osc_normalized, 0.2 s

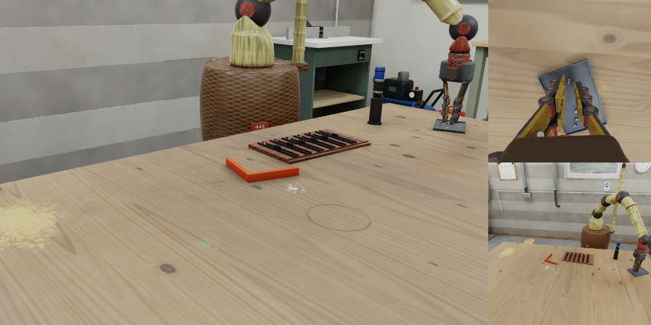R 388 590 41, 0 0 -100, -80 -60 0, 15. Base. Camera 1772 -334 389, -93 17 -32, 17 98 2

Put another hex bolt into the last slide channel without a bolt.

[0.000, 0.000, -0.005, 0.004, -0.001, -0.002, 0.77, 0.000, 0.000, 0.000]
